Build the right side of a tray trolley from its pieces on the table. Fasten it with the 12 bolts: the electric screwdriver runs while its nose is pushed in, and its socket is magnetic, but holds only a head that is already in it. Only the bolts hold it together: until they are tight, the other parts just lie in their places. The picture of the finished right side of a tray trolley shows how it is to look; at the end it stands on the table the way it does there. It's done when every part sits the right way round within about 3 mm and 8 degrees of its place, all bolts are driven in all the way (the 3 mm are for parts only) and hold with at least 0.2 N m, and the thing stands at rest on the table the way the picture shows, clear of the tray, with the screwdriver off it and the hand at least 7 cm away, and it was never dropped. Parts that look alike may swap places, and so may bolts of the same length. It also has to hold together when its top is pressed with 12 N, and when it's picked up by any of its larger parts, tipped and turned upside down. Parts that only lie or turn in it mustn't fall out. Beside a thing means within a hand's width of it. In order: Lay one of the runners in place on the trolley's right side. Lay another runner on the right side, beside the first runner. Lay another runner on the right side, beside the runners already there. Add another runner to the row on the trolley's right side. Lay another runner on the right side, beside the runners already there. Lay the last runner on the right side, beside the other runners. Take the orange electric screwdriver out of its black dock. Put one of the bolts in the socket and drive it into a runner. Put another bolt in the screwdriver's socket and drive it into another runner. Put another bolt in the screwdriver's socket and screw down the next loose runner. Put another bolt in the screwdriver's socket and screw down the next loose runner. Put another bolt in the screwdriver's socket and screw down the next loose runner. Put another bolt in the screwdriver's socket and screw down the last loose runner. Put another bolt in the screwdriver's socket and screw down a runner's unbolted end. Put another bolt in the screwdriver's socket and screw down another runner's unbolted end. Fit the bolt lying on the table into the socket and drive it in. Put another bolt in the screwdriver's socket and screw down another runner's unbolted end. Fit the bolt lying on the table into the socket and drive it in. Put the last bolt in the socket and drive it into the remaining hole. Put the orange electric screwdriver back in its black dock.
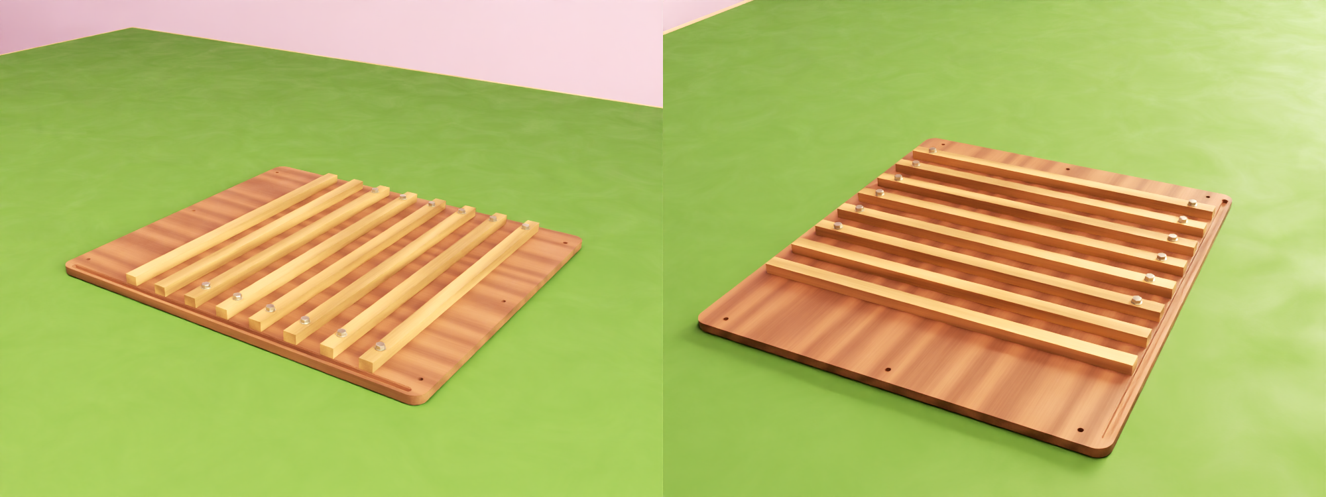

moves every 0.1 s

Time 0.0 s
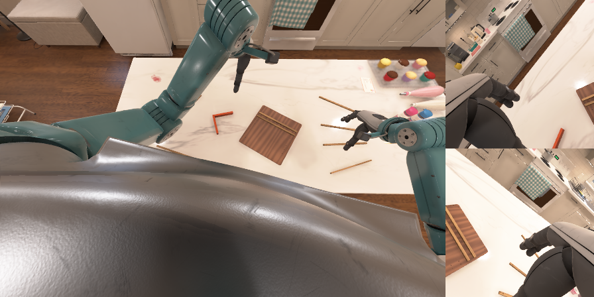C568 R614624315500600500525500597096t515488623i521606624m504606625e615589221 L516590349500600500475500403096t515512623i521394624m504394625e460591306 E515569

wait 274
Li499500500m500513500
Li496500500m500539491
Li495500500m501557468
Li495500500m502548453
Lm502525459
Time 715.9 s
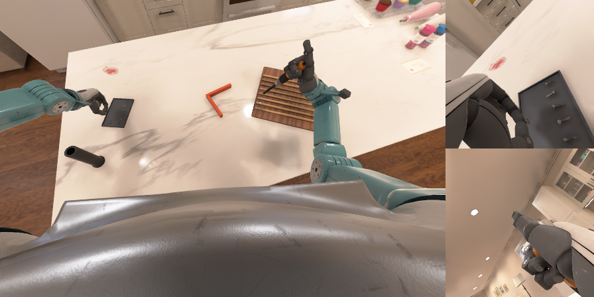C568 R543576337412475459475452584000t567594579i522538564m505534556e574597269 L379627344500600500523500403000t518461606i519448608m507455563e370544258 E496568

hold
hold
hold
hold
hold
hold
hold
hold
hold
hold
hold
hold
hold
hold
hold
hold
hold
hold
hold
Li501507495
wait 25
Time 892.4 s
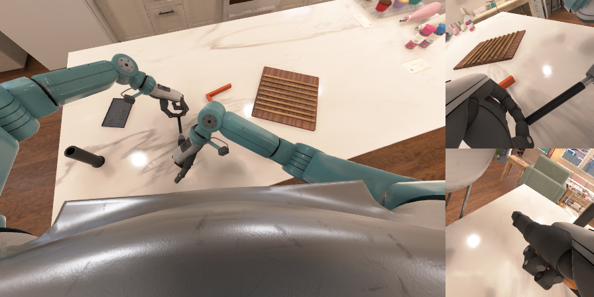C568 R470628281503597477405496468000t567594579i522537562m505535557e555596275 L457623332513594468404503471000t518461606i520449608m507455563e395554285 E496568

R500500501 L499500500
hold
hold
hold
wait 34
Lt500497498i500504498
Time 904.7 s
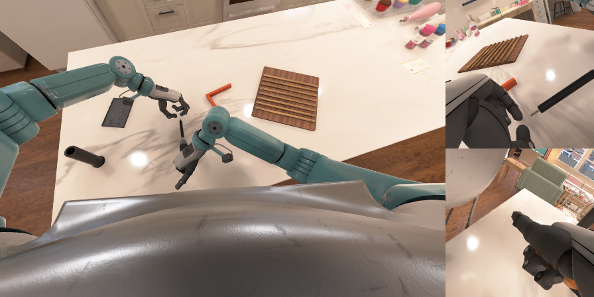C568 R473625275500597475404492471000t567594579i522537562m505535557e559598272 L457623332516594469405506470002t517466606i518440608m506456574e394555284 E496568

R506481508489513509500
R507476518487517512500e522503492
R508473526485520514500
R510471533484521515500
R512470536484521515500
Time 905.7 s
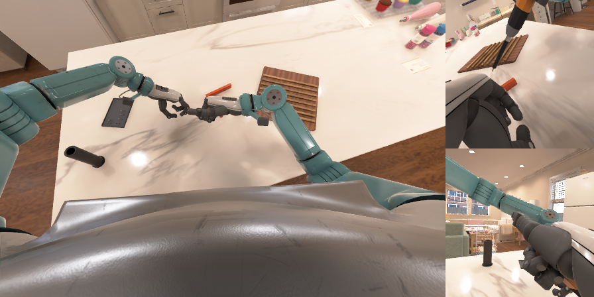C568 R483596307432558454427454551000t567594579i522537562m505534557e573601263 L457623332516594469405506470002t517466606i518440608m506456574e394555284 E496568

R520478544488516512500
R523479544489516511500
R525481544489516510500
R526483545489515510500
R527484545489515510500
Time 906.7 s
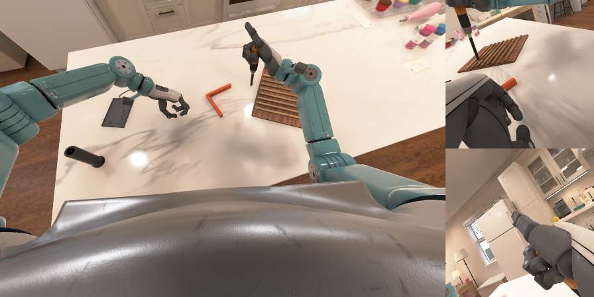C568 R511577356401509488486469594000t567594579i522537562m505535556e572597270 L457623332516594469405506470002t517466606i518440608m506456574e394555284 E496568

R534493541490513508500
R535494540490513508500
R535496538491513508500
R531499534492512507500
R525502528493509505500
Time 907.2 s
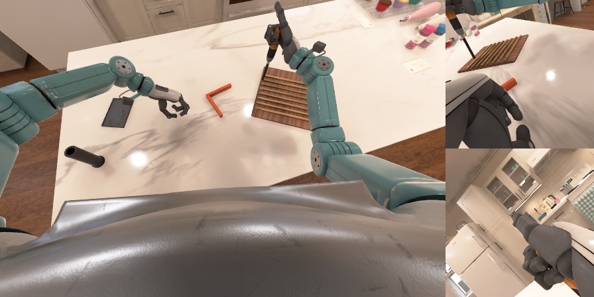C568 R528574376401494509510485598000t567594579i522537562m505535556e573592278 L457623332516594469405506470002t517466606i518440608m506456574e394555284 E496568

R517505519495506503500
R510507511497504502500
R504506505499503500500
R501504502
R500502500
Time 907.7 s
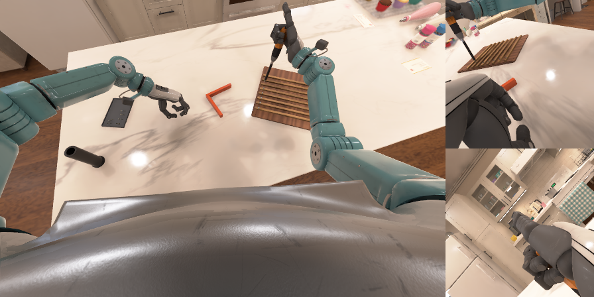C568 R535577384402490518519492598000t567594579i522537562m505535556e572591280 L457623332516594469405506470002t517466606i518440608m506456574e394555284 E496568

hold
hold
hold
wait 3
R500500500
hold
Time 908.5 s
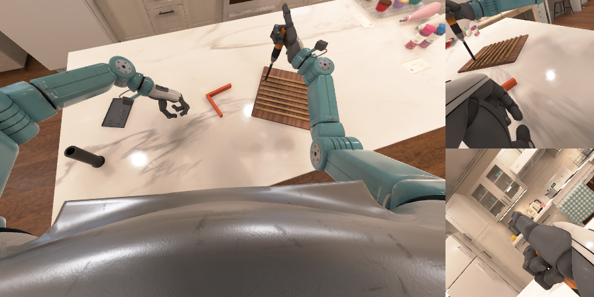C568 R535577384402490518519492598000t567594579i522537562m505535556e572591280 L457623332516594469405506470002t517466606i518440608m506456574e394555284 E496568

hold
hold
hold
hold
hold
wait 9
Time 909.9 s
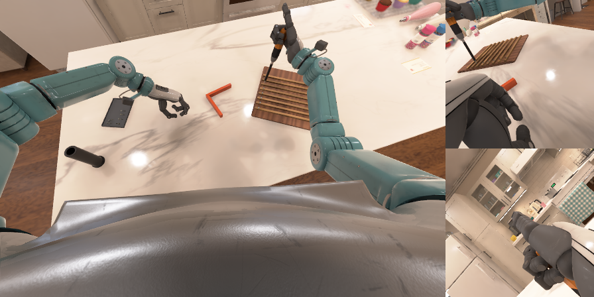C568 R535577384402490518519492598000t567594579i522537562m505535556e572591280 L457623332516594469405506470002t517466606i518440608m506456574e394555284 E496568

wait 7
R500500499
R501501499
R502502498
R502502498
R502501499
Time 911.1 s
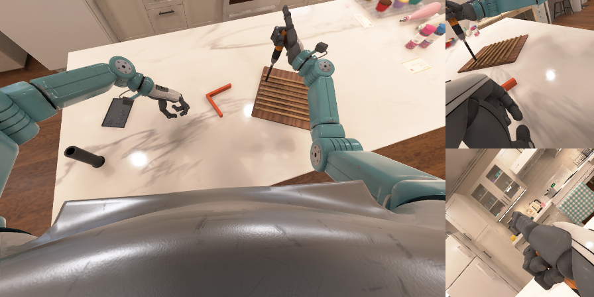C568 R536578383402490518519492598000t567594579i522537562m505535556e573591279 L457623332516594469405506470002t517466606i518440608m506456574e394555284 E496568

R501501500
R500501500
R499501500
R500502499
R500502499
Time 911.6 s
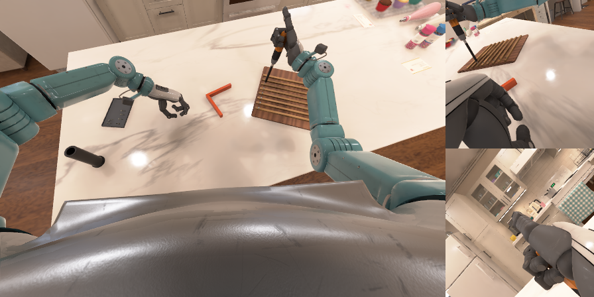C568 R536579383402490518519492598000t567594579i522537562m505535556e572591279 L457623332516594469405506470002t517466606i518440608m506456574e394555284 E496568

R500502500
hold
R500500500
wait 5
R500500500
R500502500
R500503500
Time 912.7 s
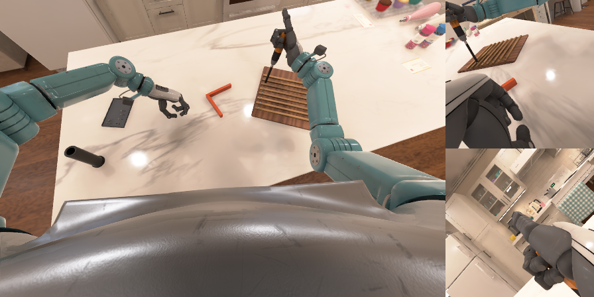C568 R536580383402490518519492598000t567594579i522537562m505535556e572591279 L457623332516594469405506470002t517466606i518440608m506456574e394555284 E496568

R500502500
R500502500
R500502500
R500502500
R500503500499500499500
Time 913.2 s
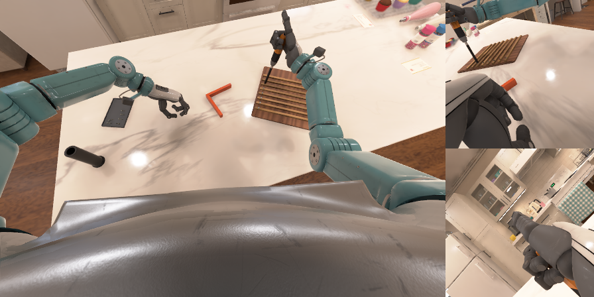C568 R536581383402490518519491598000t567594579i522537562m505535556e572591279 L457623332516594469405506470002t517466606i518440608m506456574e394555284 E496568

R500504500
hold
hold
R500504500
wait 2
R500504500
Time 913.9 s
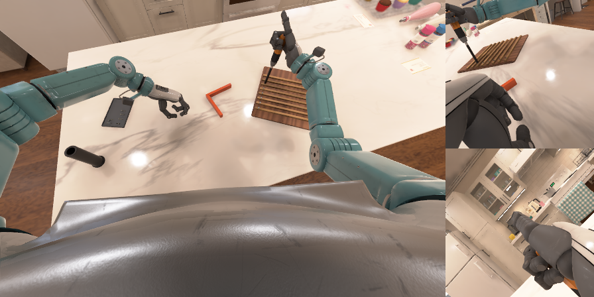C568 R536582383402491518519492598000t567594579i522537562m505535556e572591280 L457624332516594469405506470002t517466606i518440608m506456574e394555285 E496568

hold
hold
R500504500
hold
hold
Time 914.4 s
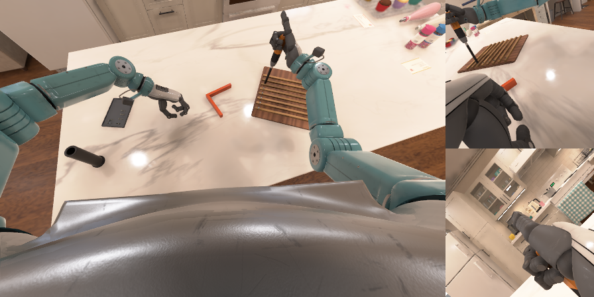C568 R536582383402491518519492598000t567594579i522537562m505535556e572591280 L457623332516594469405506470002t517466606i518440608m506456574e394555285 E496568

hold
R501505500
hold
R500504500
hold
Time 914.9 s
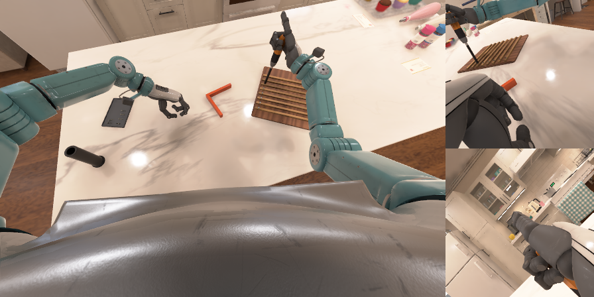C568 R536582383402491518519492598000t567594579i522537562m505535556e572591280 L457623332516594469405506470002t517466606i518440608m506456574e394555285 E496568

hold
hold
hold
hold
hold
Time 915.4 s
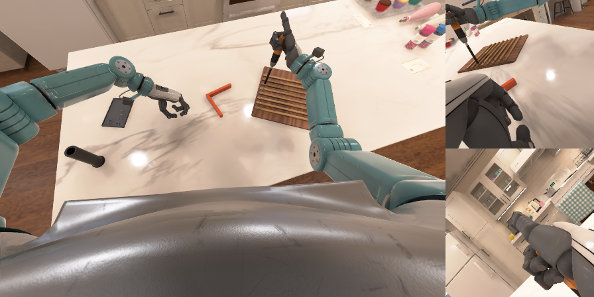C568 R536582383402491518519492598000t567594579i522537562m505535556e572591280 L457623332516594469405506470002t517466606i518440608m506456574e394555285 E496568

hold
R500505499
hold
R501504500
hold
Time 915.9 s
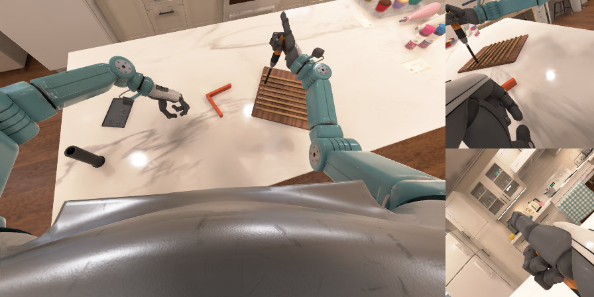C568 R536582383402491518519492598000t567594579i522537562m505535556e572591280 L457623332516594469405506470002t517466606i518440608m506456574e394555285 E496568

hold
R500504500
hold
hold
hold
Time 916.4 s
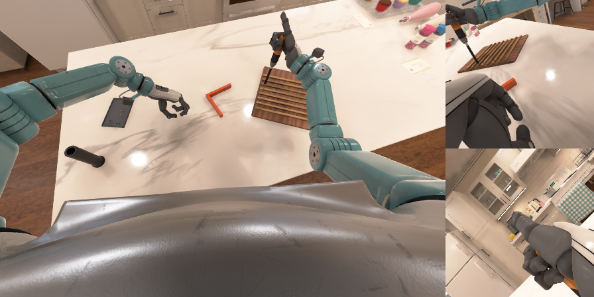C568 R536582383402491518519492598000t567594579i522537561m505535556e572591280 L457623332516594469405506470002t517466606i518440608m506456574e394555285 E496568

hold
hold
R500505500
hold
hold
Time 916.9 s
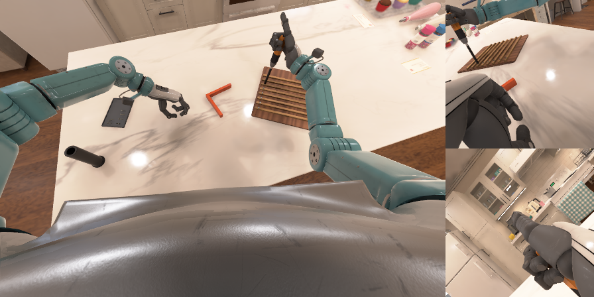C568 R536583383402491518519492598000t567594579i522537562m505535556e572591280 L457623332516594469405506470002t517466606i518440608m506456574e394555285 E496568

hold
hold
hold
hold
hold
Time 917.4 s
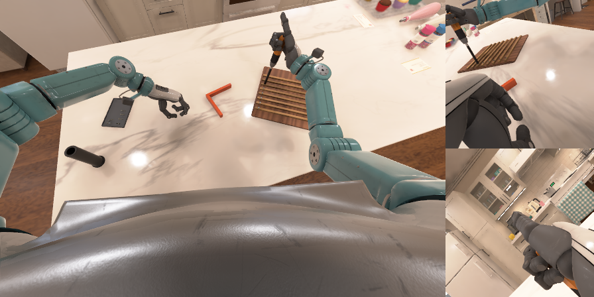C568 R536583383402491518519492598000t567594579i522537561m505535556e572591280 L457623332516594469405506470002t517466606i518440608m506456574e394555285 E496568

hold
Re473502503
hold
R499504499
hold
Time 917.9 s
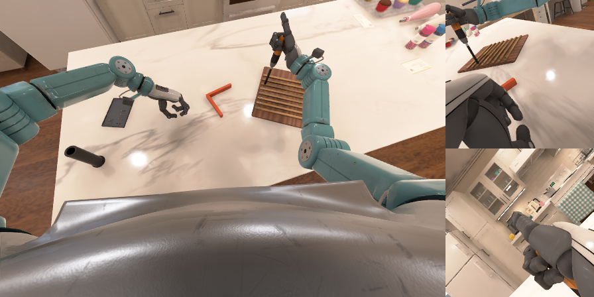C568 R536583383402491518519492598000t567594579i522537561m505535556e565592280 L457623332516594469405506470002t517466606i518440608m506456574e394555285 E496568

R501505500
hold
hold
hold
hold
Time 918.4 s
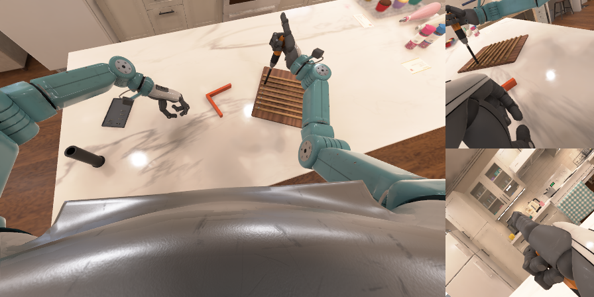C568 R536583383402491518519492598000t567594579i522537561m505535557e565592281 L457623332516594469405506470002t517466606i518440608m506456574e394555285 E496568

hold
R500505499
hold
hold
hold
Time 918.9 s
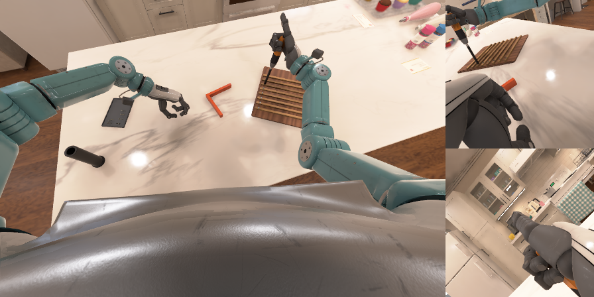C568 R536583383402491518519492598000t567594579i522537561m505535557e565592280 L457623332516594469405506470002t517466606i518440608m506456574e394555285 E496568

hold
hold
hold
hold
hold
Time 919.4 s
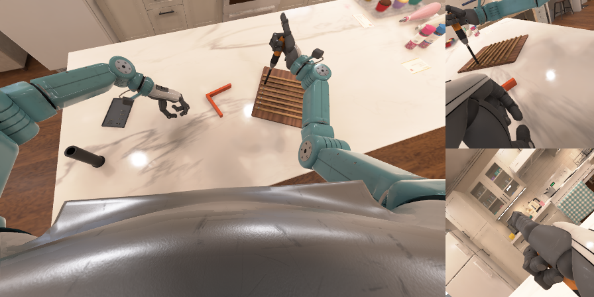C568 R536583383402492518519492598000t568594579i522538561m505535557e565592281 L457623332516594469405506470002t517466606i518440608m506456574e394555285 E496568

hold
R500504500500500501500
R499502499
R495502494503500498500
R490505487507500495500e502508488
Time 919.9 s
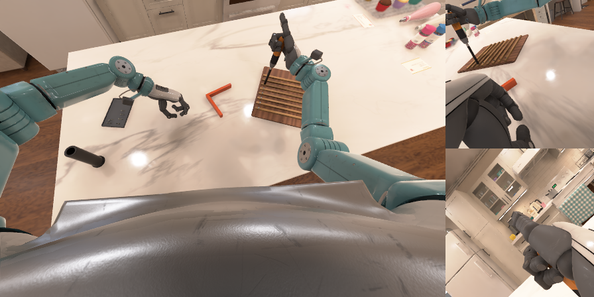C568 R535583382402493518519489598000t568594579i522538561m505535557e565592279 L457623332516594469405506470002t517466606i518440608m506456574e394555285 E496568

R486508483510500492500e505510484
R484510480512500491500e504511483
R484512480512500490500e503510483
R484514480512499490500e502509484
R487513483510499492500e502507487
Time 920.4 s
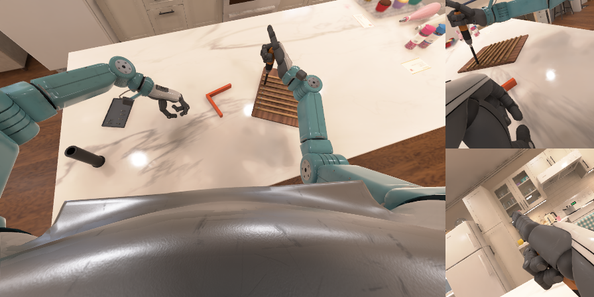C568 R526588371402508518514464592000t568594579i522538561m505535557e567598271 L457624332516594469405506470002t517466606i518440608m506456574e394555285 E496568

R491510489507500495500e502505491
R495504494504500497500
R498499496e506501497
R499492497e511499498
R498484497e513498499
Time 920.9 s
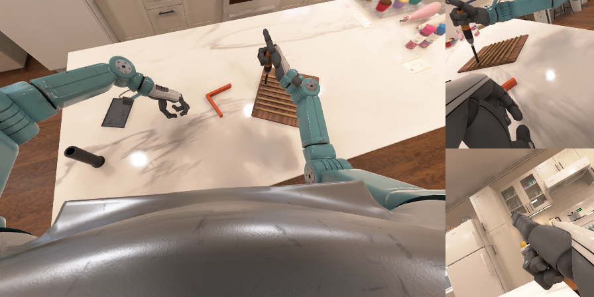C568 R524587368402511518512459591000t567594579i522538561m505535557e570599267 L457623332516594469405506470002t517466606i518440608m506456574e394555284 E496568

R498481498
R499482499
R500486500
R500493500501500500500
hold
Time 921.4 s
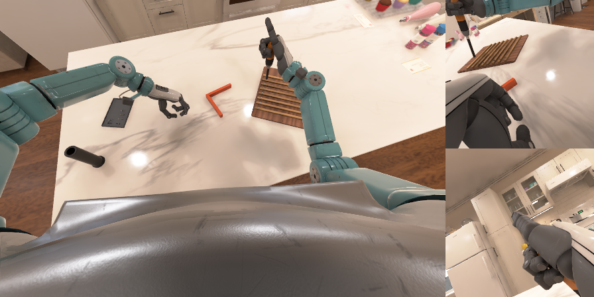C568 R523581368402510518513459590000t567594579i522538561m505535557e573598268 L457624332516594469405506470002t517466606i518440608m506456574e394555284 E496568

hold
hold
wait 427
L498500497500502500500
L495500493501505501500
L490501486503509501500
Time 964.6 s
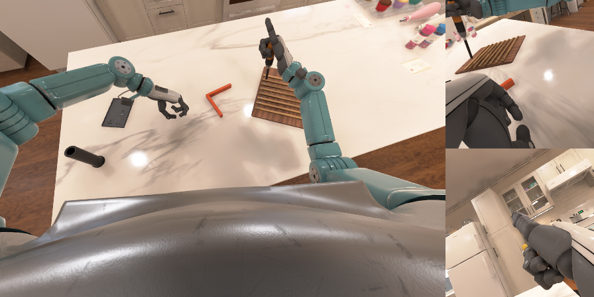C568 R523581368402510518513459590000t567594579i522538561m505535557e573598268 L456624331514594469404506474002t517466606i518440608m506456574e394555284 E496568

L485501478505513501500
L479500468506517502500e479491484
L475500460507519502500
L474500455507520502500
L475501452507520501500
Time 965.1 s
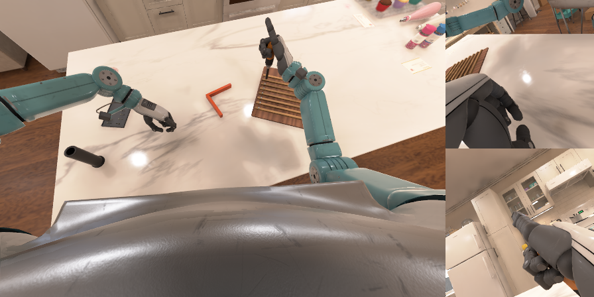C568 R523580368402510518513459590000t567594579i522538561m505535557e573598268 L444624313503598478400504505002t517466606i518440608m506456574e382551274 E496568

L478500451506518500500e476490470
L481500451505516500500
L482500450505515500500
R500500500500500499500 L483501449505515500500
L483502449504514499500
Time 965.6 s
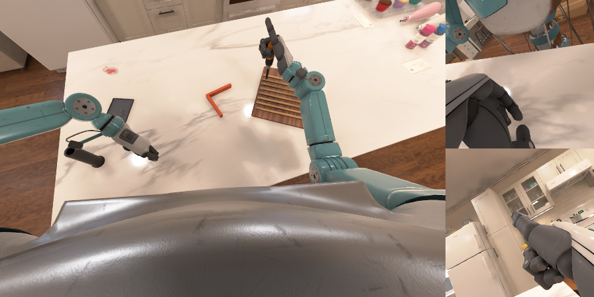C568 R523581368402510518512459590000t567594579i522538561m505535557e573598268 L433624287498599490406501535002t517466606i518440608m506456574e370546256 E496568

L484501449504513499500
L485501449504512499500
L486501449503512499500
L487501455503511498500
L489500463503509498500
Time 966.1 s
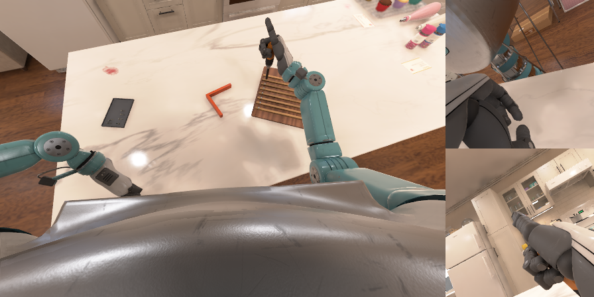C568 R523581368402510518512459590000t567594579i522538561m505535557e573598268 L424625261499600498417500555002t517466606i518440608m506456574e364540236 E496568

L492500473501506499500
L495500482500504500500
L498500491
hold
L500500500500500500500
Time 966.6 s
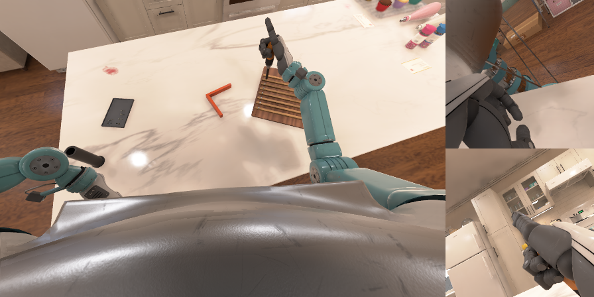C568 R523581368402510518512459590000t567594579i522538561m505535557e573598268 L422625252500600500421500561002t517466606i518440608m506456574e363537229 E496568

L500500500
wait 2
B499501497
B497505489
B494509478
B491514466
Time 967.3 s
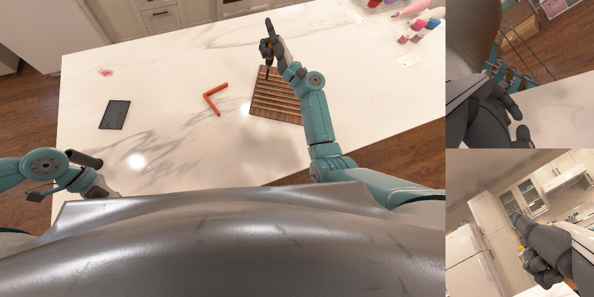C568 R525581368402510519513459590000t567594579i522538561m505535557e575599269 L424625252500600500421500561002t517466606i518440608m506456574e365537229 E496568

B489519455
B486523446
B484526438
B483529432
B483531428
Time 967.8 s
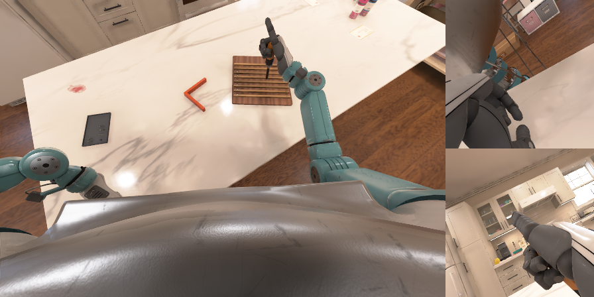C568 R525581369403510521515459590000t567594579i522538561m505535557e572599270 L420625256500600500423500563002t517466606i518440608m506456574e362538233 E496568

B482532425
B482532424
B482531426
B483529429
B484527434
